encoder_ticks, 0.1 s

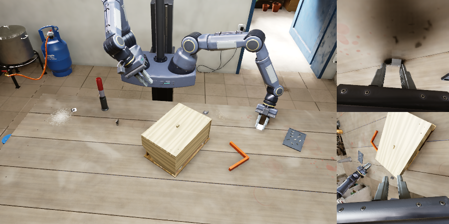R joints -42 30 -34 96 38 61 -8, 457 1 373, 0 60 -80, 0 -80 -60, 18. L joints 65 56 -11 71 47 48 -133, 331 622 18, 45 -23 -86, 45 89 0, 30. Torso joints 590. Base. Camera 1379 173 1033, -74 -6 -67, -9 100 1
1575,2386,1666,3138,2480,2742,1962,18,2790,2687,1921,2861,2579,2599,538,30,590,0,0,2048

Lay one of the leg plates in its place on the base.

1575,2386,1666,3138,2480,2742,1962,18,2783,2660,1918,2881,2574,2607,554,0,590,0,0,2048
